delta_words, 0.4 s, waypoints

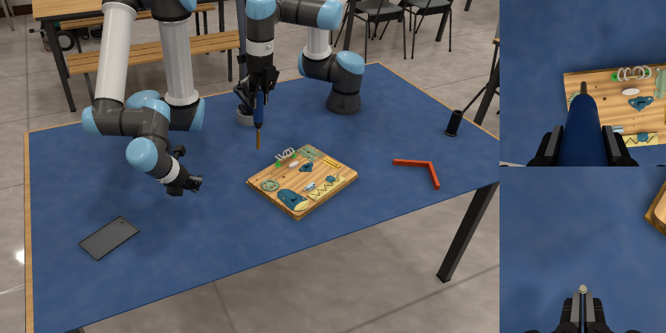R -169 841 942, 34 81 47, 94 -27 -21, 2. L 31 617 1087, 0 100 0, 80 -1 60, 32. Camera 925, 0 63 78, 100 -1 0

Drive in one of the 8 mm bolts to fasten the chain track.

R right 35 up 3 away 29 tipaway 13 cw 12 close 2 L left 55 up 1 near 25 cw 18 close 32
